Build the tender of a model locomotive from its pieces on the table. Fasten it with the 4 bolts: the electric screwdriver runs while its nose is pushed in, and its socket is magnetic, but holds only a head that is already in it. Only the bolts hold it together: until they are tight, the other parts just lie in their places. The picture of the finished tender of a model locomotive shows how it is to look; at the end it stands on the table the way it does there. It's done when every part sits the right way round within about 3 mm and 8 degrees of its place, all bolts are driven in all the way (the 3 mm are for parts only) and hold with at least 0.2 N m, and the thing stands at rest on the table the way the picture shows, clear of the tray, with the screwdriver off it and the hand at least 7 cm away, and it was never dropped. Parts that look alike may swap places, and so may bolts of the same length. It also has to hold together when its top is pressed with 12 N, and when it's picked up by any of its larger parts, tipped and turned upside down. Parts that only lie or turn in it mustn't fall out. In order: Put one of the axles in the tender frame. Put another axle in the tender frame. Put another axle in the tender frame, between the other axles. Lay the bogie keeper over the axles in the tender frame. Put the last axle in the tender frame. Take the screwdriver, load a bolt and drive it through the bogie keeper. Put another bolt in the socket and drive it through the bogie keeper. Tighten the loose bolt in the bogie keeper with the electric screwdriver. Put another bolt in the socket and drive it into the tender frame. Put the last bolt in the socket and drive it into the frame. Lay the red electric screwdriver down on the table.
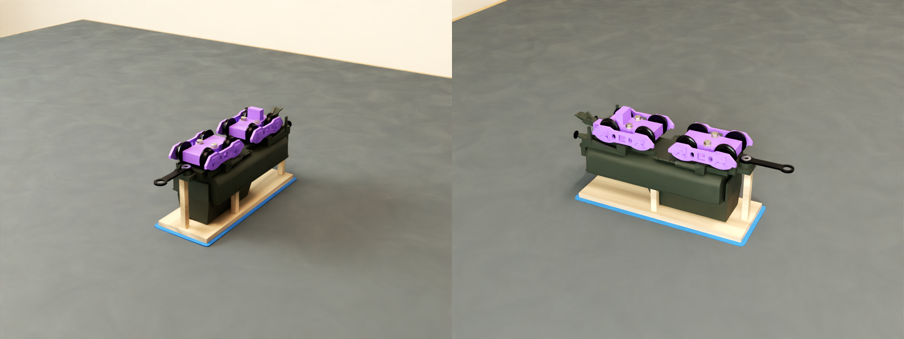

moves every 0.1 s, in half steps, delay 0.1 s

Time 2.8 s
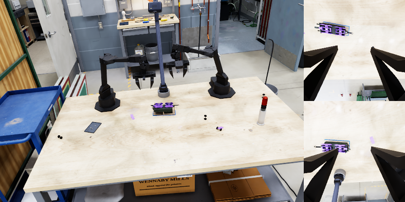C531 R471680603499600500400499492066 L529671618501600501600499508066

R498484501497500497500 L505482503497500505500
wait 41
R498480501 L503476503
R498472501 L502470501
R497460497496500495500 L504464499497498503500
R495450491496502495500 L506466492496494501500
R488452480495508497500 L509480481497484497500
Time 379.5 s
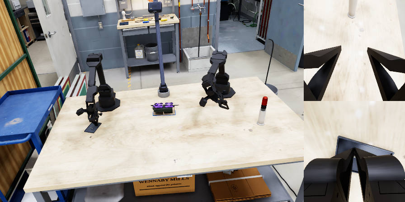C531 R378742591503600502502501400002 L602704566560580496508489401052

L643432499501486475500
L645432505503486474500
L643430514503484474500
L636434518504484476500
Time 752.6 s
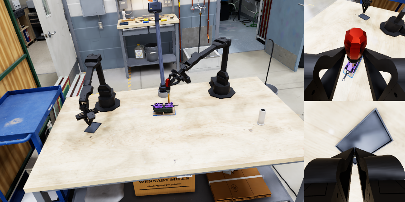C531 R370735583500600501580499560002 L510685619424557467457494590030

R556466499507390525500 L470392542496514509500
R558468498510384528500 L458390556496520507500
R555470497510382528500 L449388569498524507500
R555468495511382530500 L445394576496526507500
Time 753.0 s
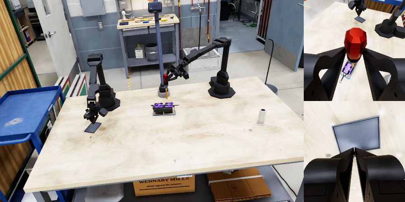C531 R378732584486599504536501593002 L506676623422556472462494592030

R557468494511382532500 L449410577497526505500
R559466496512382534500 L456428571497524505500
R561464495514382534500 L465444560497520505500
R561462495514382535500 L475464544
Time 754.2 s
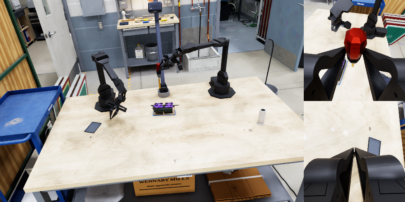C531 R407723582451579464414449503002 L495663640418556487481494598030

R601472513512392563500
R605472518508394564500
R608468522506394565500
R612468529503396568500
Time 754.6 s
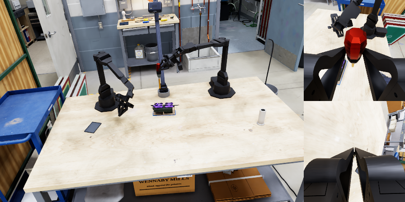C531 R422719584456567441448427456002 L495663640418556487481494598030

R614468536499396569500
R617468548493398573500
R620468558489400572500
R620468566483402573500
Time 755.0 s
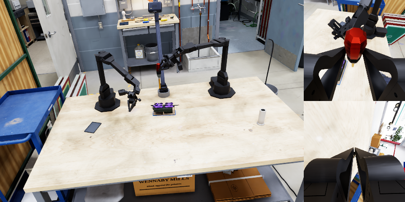C531 R442714590476553419516420443002 L495663640418556487481494598030

R616470573478406571500
R613472583476408569500
R610476589471412566500
R607478599468416565500
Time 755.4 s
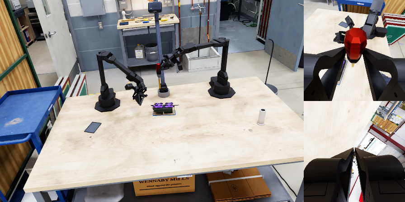C531 R460710601503540408568432473002 L495664640418556487481494598030

R601482607465418562500
R595484615462422558500
R589488623459422555500
R582492622458426551500
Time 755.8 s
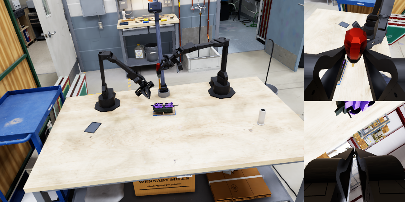C531 R475707617532529410589459518002 L495664640418556487481494598030

R573494619457432547500
R566494602463442538500
R562494580468454528500
R553494549478466517500
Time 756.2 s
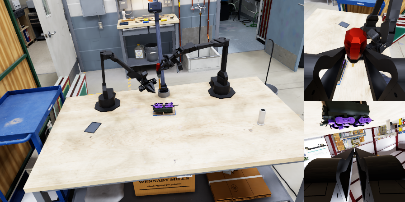C531 R485706633554522419584486552002 L495664640418556487481494598030

R546494516
R536494496
R529494486
R519492486
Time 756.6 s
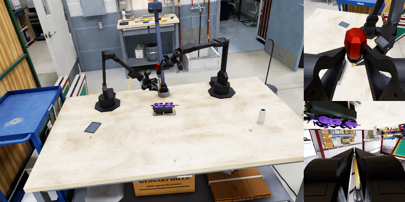C531 R492707637563520425576498564002 L495664640418556487481494598030

R512488492
R507488496
R506488498497500497500
hold
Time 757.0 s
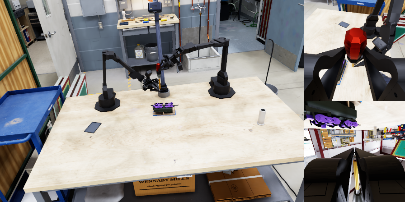C531 R493707636563520425576499565002 L495664640418556487481494598030

hold
R504488501499500496500
hold
hold
hold
hold
R504490501
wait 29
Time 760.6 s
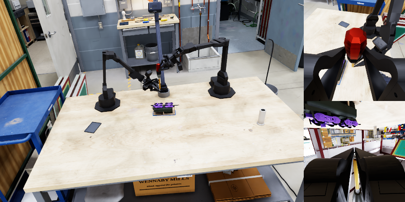C531 R493706636564519425576499565002 L495664640418556487481494598030

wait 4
R504488499 L499482502
R504486499 L499484502
L497486505
R502486499501502496500 L497488505
L497492505
L499494504
R504484499 L499496504
L499496504
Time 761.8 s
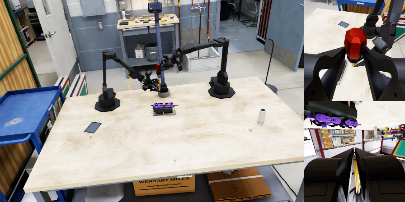C531 R492707636563520425577499564002 L495665640418556487481494598030

L499494504
L499492504
L499492504
R506480500498498494500 L499492504499500502500
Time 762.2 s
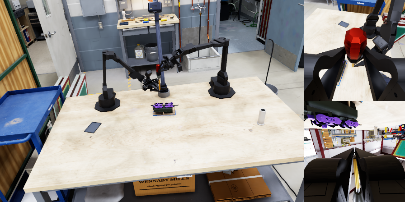C531 R492707636563520425577499564002 L495666640418556487481494598030

R506478500496498495500 L502494506
R509476502496498493500 L502498506498500501500
R509474502496498493500 L501500504
L503500503499502498500
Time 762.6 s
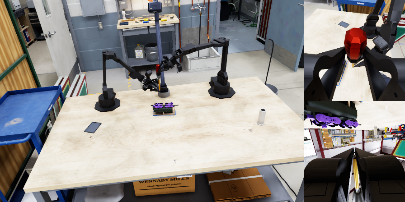C531 R492707636563520425577499564002 L494666640418556487481495598030

L503500503
hold
R509474502496498493500
hold
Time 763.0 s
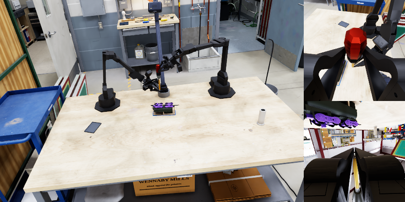C531 R493706636563519425577499564001 L494666640418556487481495598030

hold
hold
hold
hold
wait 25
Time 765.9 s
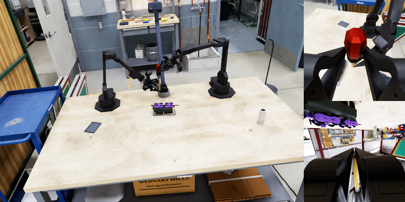C531 R493706636563519425576499564002 L495666640418556487481495598030

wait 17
L502498501500500500500
R506478500 L502490501499500502500
R504480499498500494500 L502482501
R504482499 L504474501498498507500
R503484497501502496500 L504468501
hold
R504484499
L505468503
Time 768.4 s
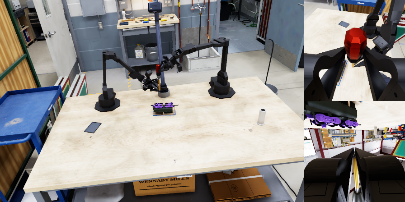C531 R493707636563520425577499564002 L495666640418556487480495598030

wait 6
L505464503
R504484499 L504458501498500509500
R504486499499500496500 L504454501
L504450501498498509500
R504490499496500495500 L506448498498498509500
R502494499495500495500 L506448498
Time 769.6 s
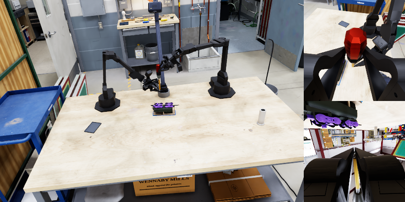C531 R493707636563520425577499564002 L495666640418556487481495598030

R499498498490500493500 L506452498498500509500
R500500500485500490500 L506454498
R501498502480500487500
R503496503479498485500
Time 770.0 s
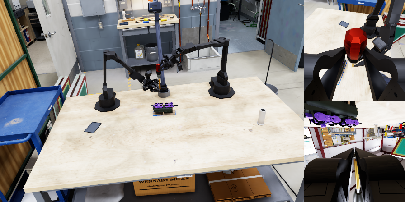C531 R493707635563515424577499564002 L495664640419557487480494598030

R504496505481498485500
R503496503484496488500
R503494503489498491500
R502490501494498493500
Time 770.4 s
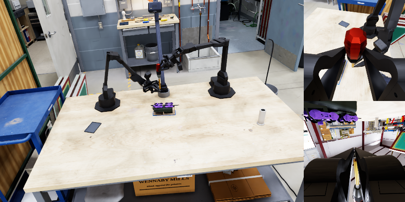C531 R493707636564502423577499564002 L495664640419557487480494598030

R502488501
hold
hold
hold
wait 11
